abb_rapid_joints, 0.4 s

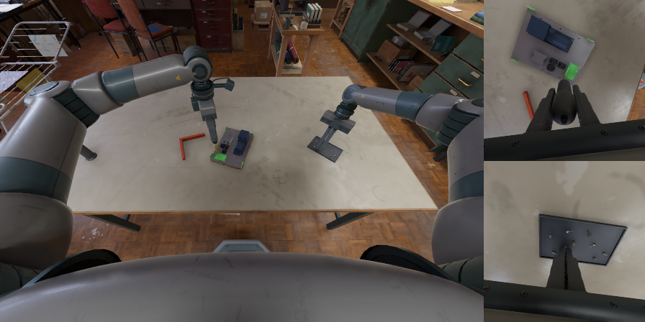R joints 81 47 -106 67 -69 77 57, 620 -394 18, -26 23 -94, -67 -74 0, 2. L joints 81 30 -80 105 -97 97 -1, 583 114 169, 0 0 -100, -96 -26 0, 34. Torso joints 696. Base. Head -1 56. Camera 125 -2 648, 55 0 -84, -1 -100 0
T_ROB_R: MoveAbsJ [81.0,46.9,-105.7,67.1,-68.8,77.4,56.9], vmax, fine, tool0;
T_ROB_R: g_MoveTo 2.3;
T_ROB_L: MoveAbsJ [80.6,29.9,-80.2,104.5,-97.0,97.1,-1.4], vmax, fine, tool0;
T_ROB_L: g_MoveTo 34.4;
Set_torso [695.9];
Set_base [0.0,0.0,0.0];
Set_head [-0.5,56.5];

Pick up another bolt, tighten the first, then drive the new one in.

T_ROB_R: MoveAbsJ [80.9,46.8,-105.7,67.0,-68.8,77.4,56.8], vmax, fine, tool0;
T_ROB_R: g_MoveTo 5.3;
T_ROB_L: MoveAbsJ [80.3,29.9,-80.4,104.5,-97.2,96.8,-1.5], vmax, fine, tool0;
T_ROB_L: g_MoveTo 24.4;
Set_base [0.1,0.1,0.0];
Set_head [-0.7,56.5];
